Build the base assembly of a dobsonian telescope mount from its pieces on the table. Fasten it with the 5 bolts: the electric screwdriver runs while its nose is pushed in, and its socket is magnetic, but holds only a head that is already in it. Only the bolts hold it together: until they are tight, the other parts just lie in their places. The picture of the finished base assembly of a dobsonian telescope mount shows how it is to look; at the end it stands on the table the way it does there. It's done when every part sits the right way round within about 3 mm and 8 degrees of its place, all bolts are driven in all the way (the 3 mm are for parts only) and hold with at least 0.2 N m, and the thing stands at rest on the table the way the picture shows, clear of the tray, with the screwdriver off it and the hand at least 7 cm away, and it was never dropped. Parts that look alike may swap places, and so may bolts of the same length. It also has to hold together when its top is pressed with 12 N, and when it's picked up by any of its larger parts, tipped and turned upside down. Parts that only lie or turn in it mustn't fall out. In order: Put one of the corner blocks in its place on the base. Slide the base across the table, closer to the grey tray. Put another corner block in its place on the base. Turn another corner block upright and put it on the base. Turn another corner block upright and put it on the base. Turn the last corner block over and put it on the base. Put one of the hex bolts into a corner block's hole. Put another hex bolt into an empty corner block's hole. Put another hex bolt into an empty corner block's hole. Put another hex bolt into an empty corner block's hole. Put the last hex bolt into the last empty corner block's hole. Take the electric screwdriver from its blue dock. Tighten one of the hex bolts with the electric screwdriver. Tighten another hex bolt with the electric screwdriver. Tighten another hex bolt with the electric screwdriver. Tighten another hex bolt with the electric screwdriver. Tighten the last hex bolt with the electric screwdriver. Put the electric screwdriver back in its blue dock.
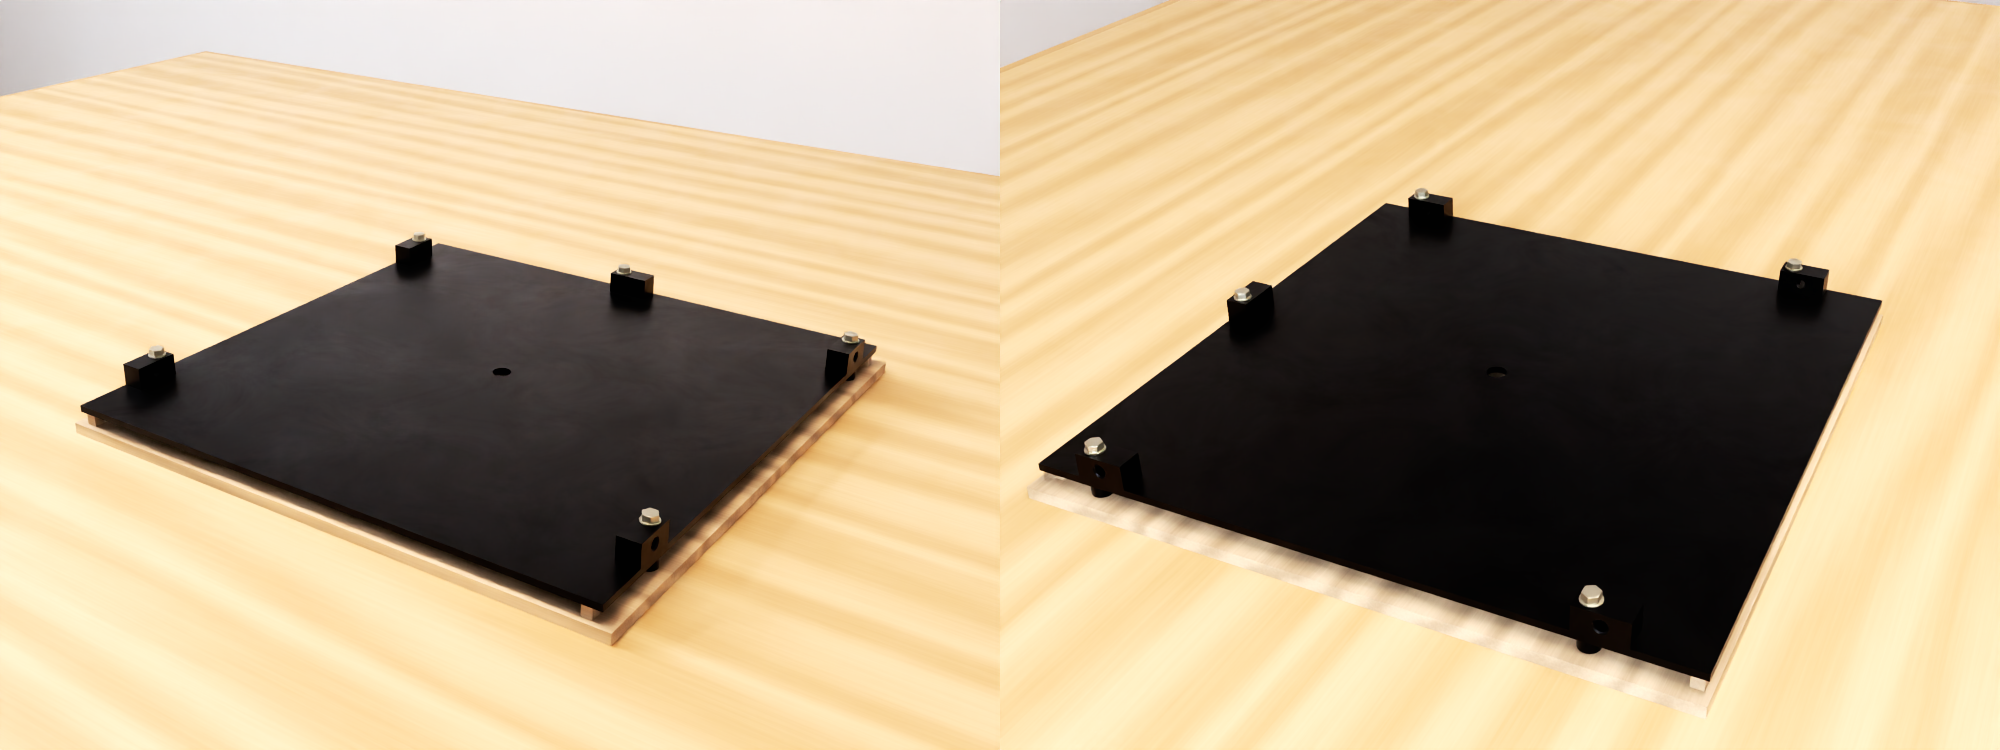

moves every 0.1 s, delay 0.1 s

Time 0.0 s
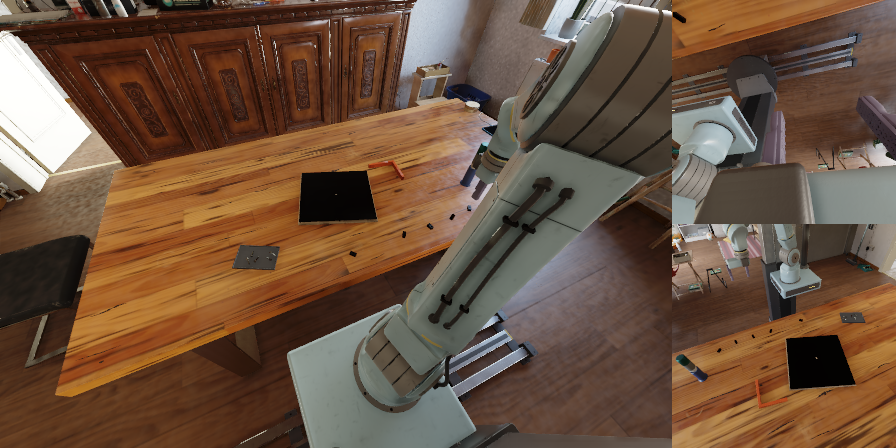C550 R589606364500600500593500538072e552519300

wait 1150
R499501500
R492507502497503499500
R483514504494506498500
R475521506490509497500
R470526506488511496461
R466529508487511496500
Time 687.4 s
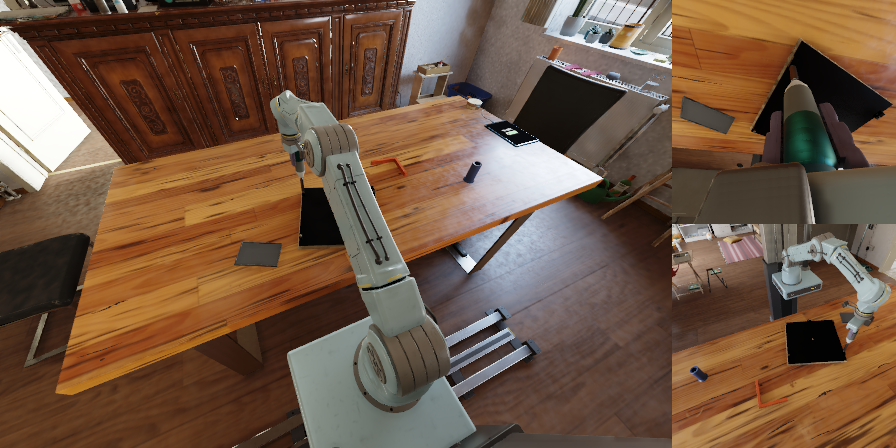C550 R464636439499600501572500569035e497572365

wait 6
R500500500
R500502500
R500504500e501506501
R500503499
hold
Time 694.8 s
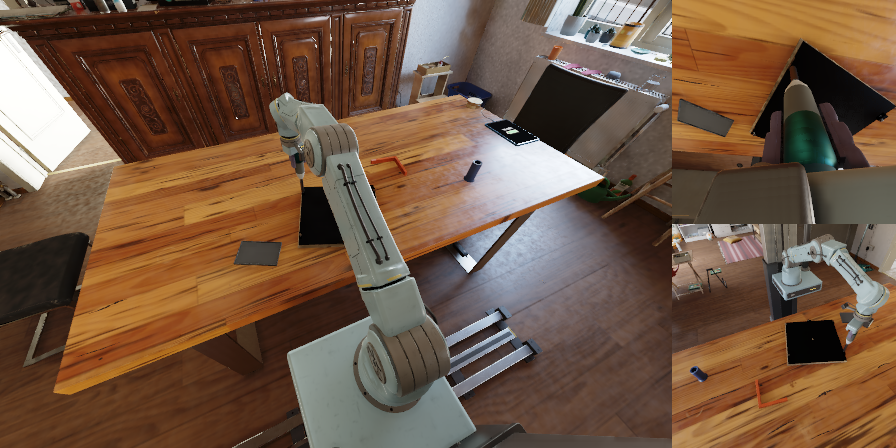C550 R463637439500600501572499569035e497572366

hold
hold
hold
Re496505499
hold
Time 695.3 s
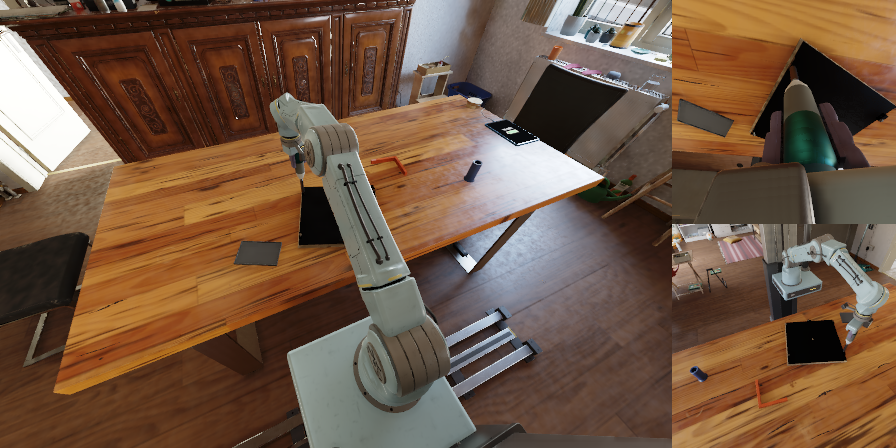C550 R463637439500600501572499569035e498572366

hold
hold
hold
R500504500
hold
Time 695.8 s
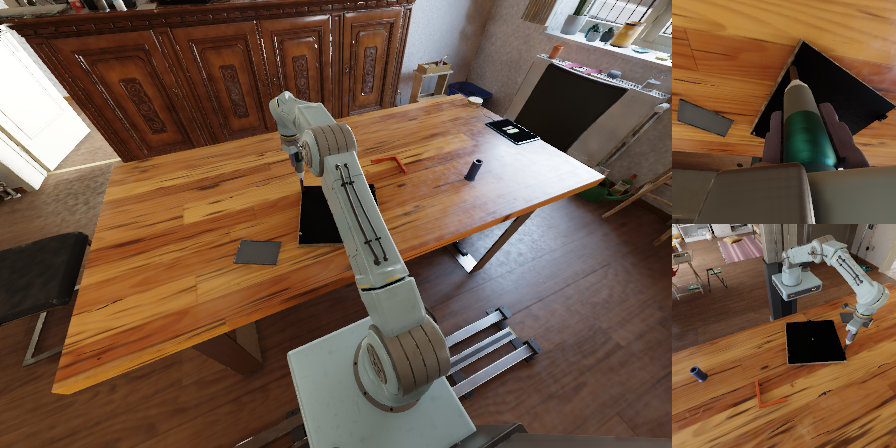C550 R463636439500600501572499569035e496572365

R500504501
R500505501
hold
R500504500500501501500
R500504500
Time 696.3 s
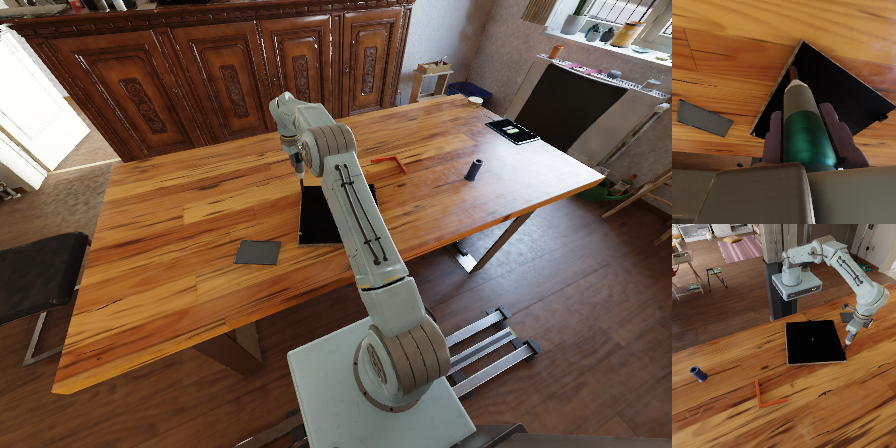C550 R463636439500600501572499569035e496572365

R500505501
hold
hold
hold
R500505500
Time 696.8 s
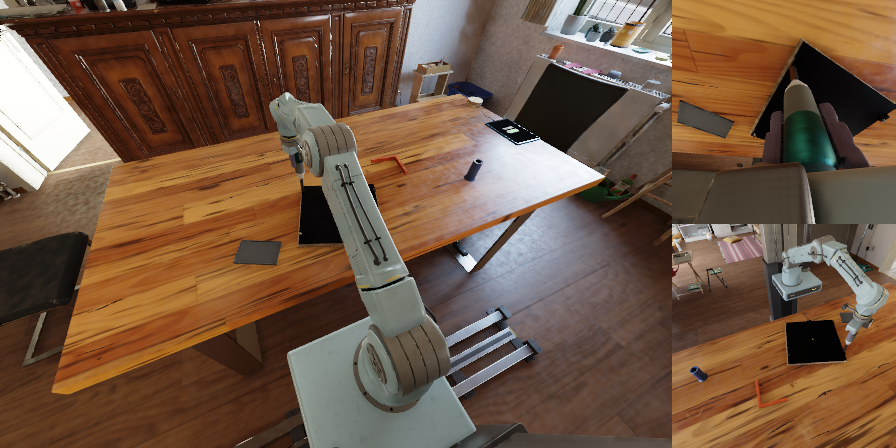C550 R463637439500600501573499569035e496572365

hold
R499505501
R499505501499501500500
hold
R500505500
